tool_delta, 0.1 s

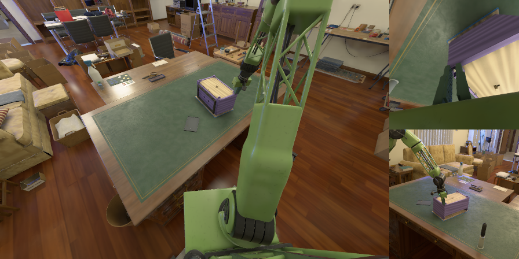R 311 573 832, -5 98 20, -98 0 -22, 10. Base. Head -5 50. Camera 737, 0 77 64, 100 0 0

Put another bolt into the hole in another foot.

R499500495500500500511 B500500500
